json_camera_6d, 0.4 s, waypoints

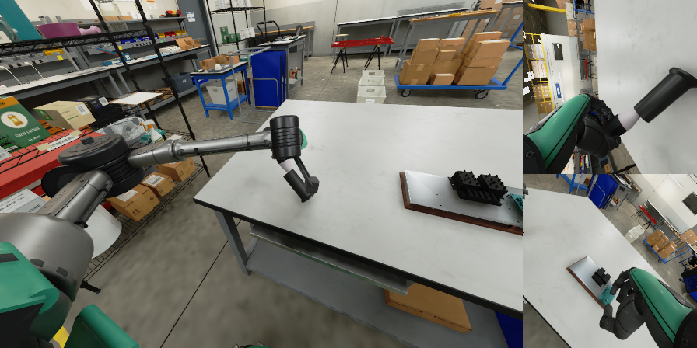R 481 -6 149, 11 75 65, 19 -66 73, 10, tips 18 30 106, 17 65 108, 6 43 74, -10 41 66, -22 39 59. L 59 -63 521, -37 18 91, -78 47 -41, 28, tips 16 -25 124, 21 -68 125, 4 -68 125, -12 -68 122, -27 -65 109. Base. Head 26 28. Camera 433, -11 -75 -65
{"right": {"position": [0.481, -0.006, 0.149], "rotation": [-0.976, -0.040, 0.213, 0.186, -0.659, 0.728], "gripper": 0.010, "thumb": [0.018, 0.030, 0.106], "index": [0.017, 0.065, 0.108], "middle": [0.006, 0.043, 0.074], "ring": [-0.010, 0.041, 0.066], "little": [-0.022, 0.039, 0.059]}, "left": {"position": [0.059, -0.063, 0.521], "rotation": [0.500, 0.865, 0.035, -0.782, 0.469, -0.409], "gripper": 0.028, "thumb": [0.016, -0.025, 0.124], "index": [0.021, -0.068, 0.125], "middle": [0.004, -0.068, 0.125], "ring": [-0.012, -0.068, 0.122], "little": [-0.027, -0.065, 0.109]}, "base": [0.000, 0.000, 0.000], "head": [0.448, 0.484]}

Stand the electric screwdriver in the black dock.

{"right": {"position": [0.482, -0.005, 0.149], "rotation": [-0.976, -0.041, 0.212, 0.186, -0.660, 0.728], "gripper": 0.009, "thumb": [0.018, 0.030, 0.106], "index": [0.018, 0.064, 0.108], "middle": [0.006, 0.044, 0.074], "ring": [-0.010, 0.041, 0.065], "little": [-0.021, 0.039, 0.059]}, "left": {"position": [0.077, -0.067, 0.501], "rotation": [0.411, 0.903, 0.123, -0.838, 0.427, -0.338], "gripper": 0.014, "thumb": [0.020, -0.064, 0.107], "index": [0.021, -0.046, 0.117], "middle": [0.005, -0.057, 0.121], "ring": [-0.013, -0.062, 0.121], "little": [-0.028, -0.065, 0.109]}, "base": [0.000, 0.000, 0.000], "head": [0.447, 0.484]}
